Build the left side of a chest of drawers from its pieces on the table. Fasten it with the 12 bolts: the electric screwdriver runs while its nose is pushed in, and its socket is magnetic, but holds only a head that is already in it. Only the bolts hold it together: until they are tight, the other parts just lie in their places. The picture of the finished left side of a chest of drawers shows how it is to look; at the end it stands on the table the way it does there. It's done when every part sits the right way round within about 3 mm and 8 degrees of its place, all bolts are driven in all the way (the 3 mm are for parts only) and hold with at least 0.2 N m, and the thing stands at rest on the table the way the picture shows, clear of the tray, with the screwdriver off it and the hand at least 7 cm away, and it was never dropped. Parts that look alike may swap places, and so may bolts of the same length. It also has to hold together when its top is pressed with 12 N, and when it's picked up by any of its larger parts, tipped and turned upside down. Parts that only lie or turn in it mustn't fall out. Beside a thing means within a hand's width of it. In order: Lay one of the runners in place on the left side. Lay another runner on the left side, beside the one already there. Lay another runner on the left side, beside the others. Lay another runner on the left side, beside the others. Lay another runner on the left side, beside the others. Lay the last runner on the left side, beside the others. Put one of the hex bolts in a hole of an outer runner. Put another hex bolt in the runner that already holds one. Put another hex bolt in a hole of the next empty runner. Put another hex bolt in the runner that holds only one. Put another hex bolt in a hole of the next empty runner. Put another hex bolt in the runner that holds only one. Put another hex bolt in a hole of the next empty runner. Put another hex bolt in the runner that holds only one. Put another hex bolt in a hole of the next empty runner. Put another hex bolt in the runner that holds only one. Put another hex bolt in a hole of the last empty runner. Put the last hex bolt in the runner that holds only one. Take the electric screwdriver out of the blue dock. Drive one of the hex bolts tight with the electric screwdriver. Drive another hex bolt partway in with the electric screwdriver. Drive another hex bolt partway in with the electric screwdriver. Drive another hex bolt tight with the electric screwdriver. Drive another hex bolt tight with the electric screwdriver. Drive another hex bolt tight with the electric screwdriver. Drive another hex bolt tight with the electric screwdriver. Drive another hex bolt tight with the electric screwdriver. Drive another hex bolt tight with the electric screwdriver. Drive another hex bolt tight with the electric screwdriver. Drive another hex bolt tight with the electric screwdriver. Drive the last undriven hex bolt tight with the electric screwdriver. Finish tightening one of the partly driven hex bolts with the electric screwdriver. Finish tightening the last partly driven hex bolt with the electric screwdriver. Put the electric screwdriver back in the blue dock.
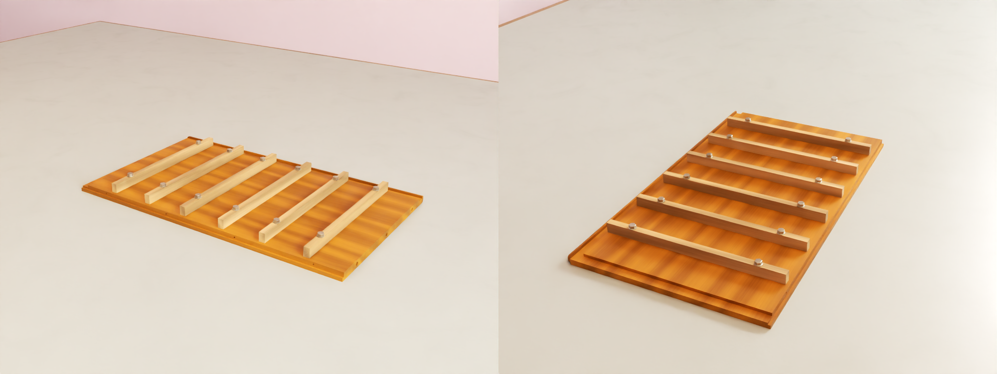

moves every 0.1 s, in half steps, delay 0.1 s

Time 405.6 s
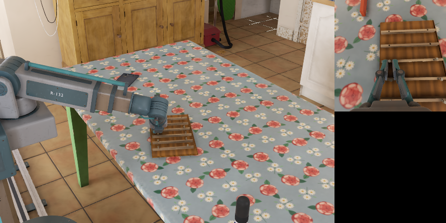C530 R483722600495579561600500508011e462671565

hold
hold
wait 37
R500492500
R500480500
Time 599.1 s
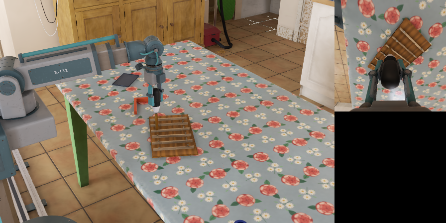C530 R482689603501600499569500572036e458634596

hold
hold
hold
hold
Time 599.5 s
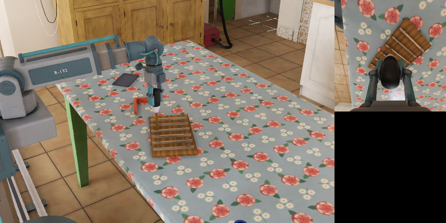C530 R482689603501600499569500572036e458634596

hold
hold
hold
hold
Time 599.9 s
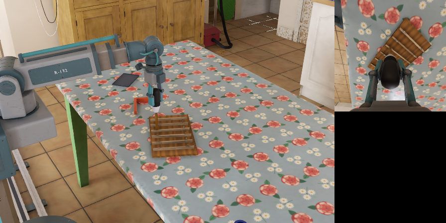C530 R482689603501600499569500572036e458634596

hold
hold
hold
hold
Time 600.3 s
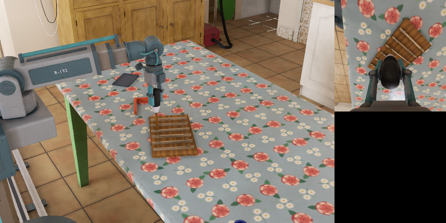C530 R482689603501600499569500572036e458634596

hold
hold
hold
hold
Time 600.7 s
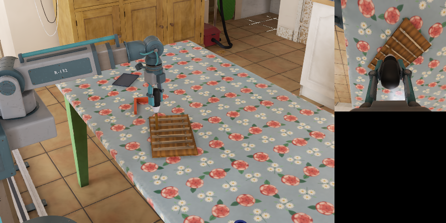C530 R482689603501600499569500572036e458634596

hold
hold
hold
hold
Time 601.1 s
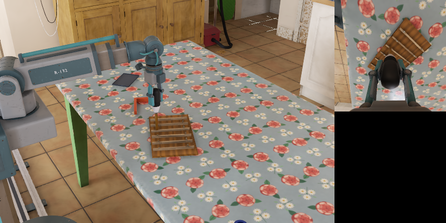C530 R482689603501600499569500572036e458634596

hold
hold
hold
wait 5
R502518501
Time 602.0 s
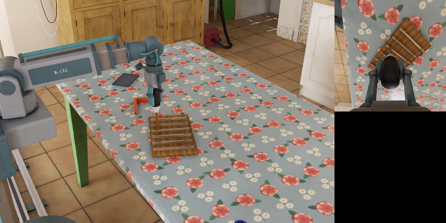C530 R482689603501600499569500572036e458634596

R503508500
R503500500
R502498501497500500500
R501496508494500501500
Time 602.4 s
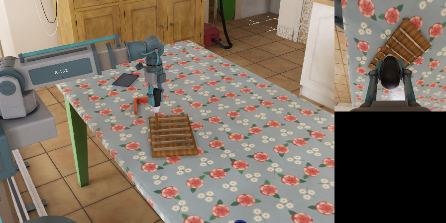C530 R483689603500600499569500572036e459634596

R502500514489500502500
R505502521482500505500
R505504528478502504500
R506506533474502506500
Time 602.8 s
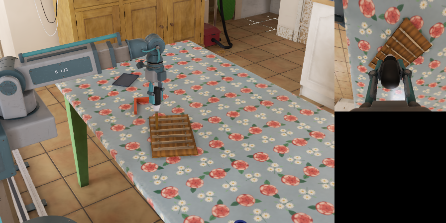C530 R483688605499600494569505572036e460633600

R506508541468500507500
R506510543467500509500
R506512543467500509500
R507512539470500508500
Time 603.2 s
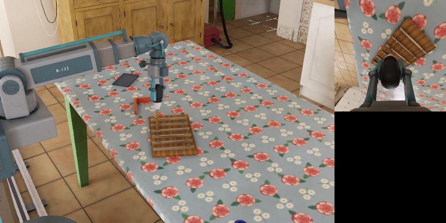C530 R484688611496597477569519570036e464635614

R506512533473500508500
R506508526478502507500
R503502520484502506500
R502488511493502503500
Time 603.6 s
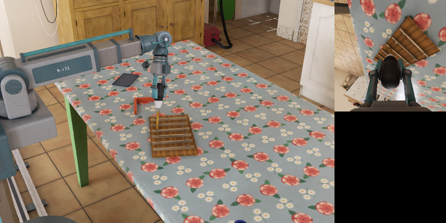C530 R485690617493592460568533565036e468639627

R501466506504500501500
R501454498517500497500
R500454493528500495500
R500464490535500493500
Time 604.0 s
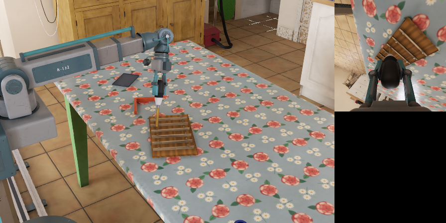C530 R486686619492592461568534565036e468635629

R498474489537500492500
R499484487537500492500
R499492487535500493500
R498498489530500492500
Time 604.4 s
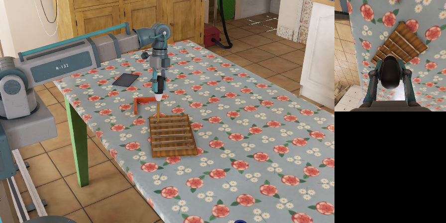C530 R485682617496598480569517570036e465629617

R498502489526500494500
R497508493521500495500
R499514494
R498516499507500497500
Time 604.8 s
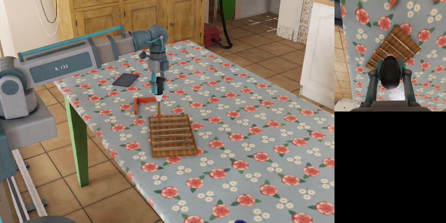C530 R485682615500600496569503572036e463628608

R498510499
hold
hold
hold
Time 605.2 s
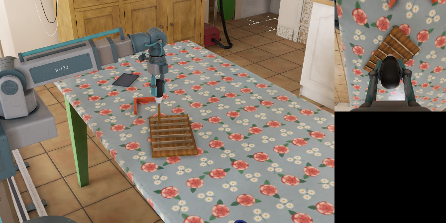C530 R485684615501600499569500572036e462630606

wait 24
R496500499
R488500499
R484500498
R482500497
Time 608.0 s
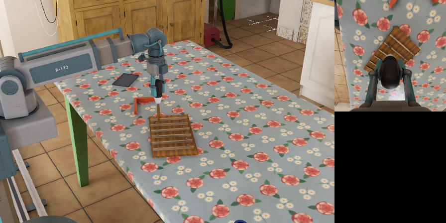C530 R484684615501600499569500572036e461630606

R487500498
hold
R496502499
hold
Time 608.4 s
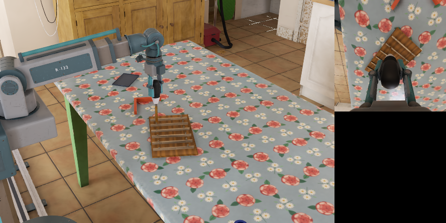C530 R482685614501600499569500572036e459630606

R498502499
R500504500
R500504500500530500500
R500502500500572500500
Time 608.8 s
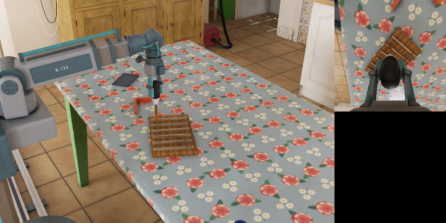C530 R482685614501600499570500571036e458631605

R500502500500608500500
R500500500500624500500
R500500500500630500500
R500500500500632500500
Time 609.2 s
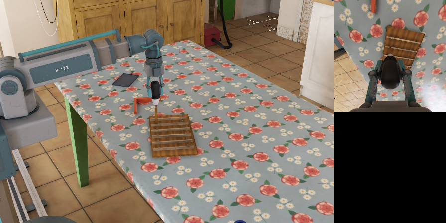C530 R482686614500600499598500521036e458631605

R500498500500604500500
hold
R500498500500496500500
R500498500500436500500
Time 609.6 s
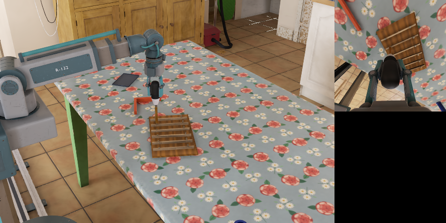C530 R482686614500600499595500469036e458631606

R500498500500396500500
R500498500500376500500
R500498500500370500500
R501500498500368500500
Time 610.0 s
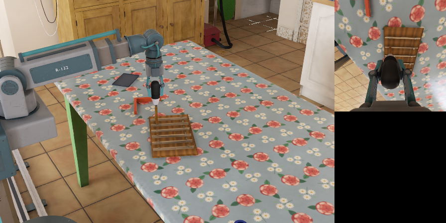C530 R482686614501600499597500524036e458631606

R501500498500396500500
R501500498500438500500
R500500500
hold
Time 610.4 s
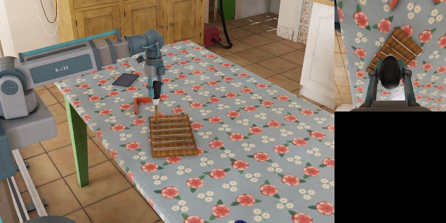C530 R482686614501600500571500571036e459631605

R500500500500498500500
hold
hold
hold
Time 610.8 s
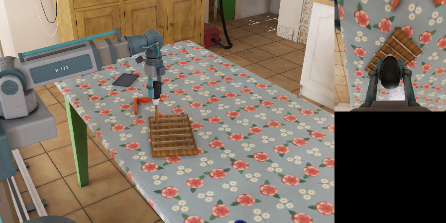C530 R482686614501600500569500572036e459631605

hold
R499498502
R497498500
R497500500
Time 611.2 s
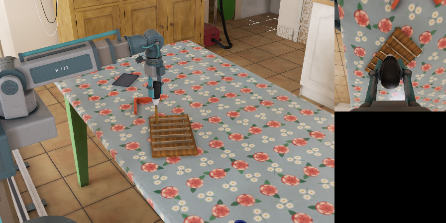C530 R482686614501600499569500572036e459631605

R497500500
hold
hold
R498502499
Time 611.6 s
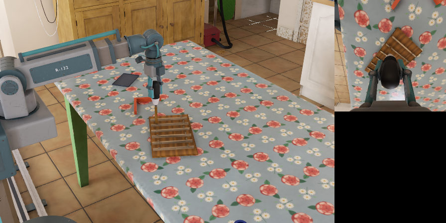C530 R482686614501600499569500572036e458631605

R498504499
R498508499
R498510499
R500510500
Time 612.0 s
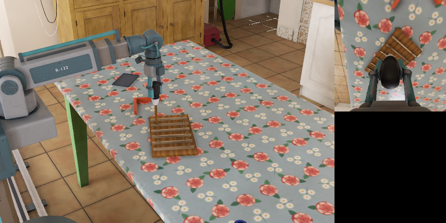C530 R482686614501600500569499572036e458632605

hold
R500508500
hold
hold
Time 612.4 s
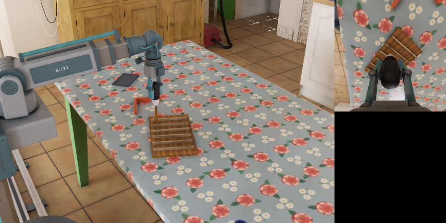C530 R482687614502600499569499572036e458632605

hold
hold
hold
R502508501
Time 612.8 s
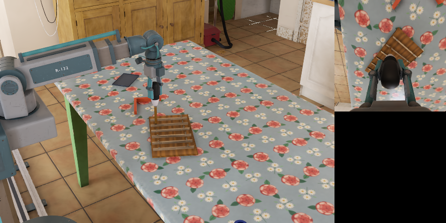C530 R481687614500600499569501572036e458632606

hold
hold
R499508502
hold
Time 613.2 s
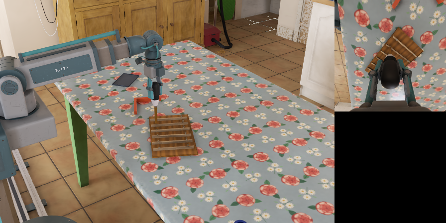C530 R481687614501600499569500572036e458632606

hold
hold
hold
hold
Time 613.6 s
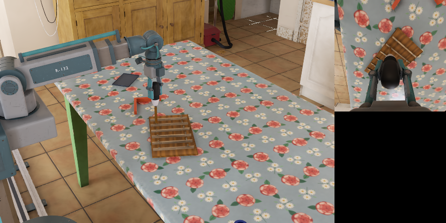C530 R481687614501600500569500572036e458632605

R500508500
hold
hold
hold
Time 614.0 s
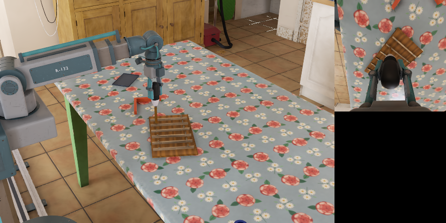C530 R481687614501600500569500572036e458632605

R501508498
hold
hold
hold
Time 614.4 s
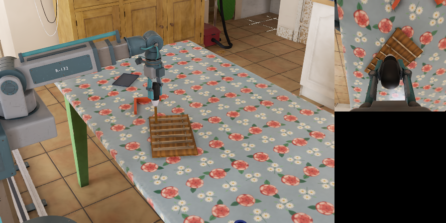C530 R481687614501600500569499572036e458633605

hold
hold
hold
R500506500
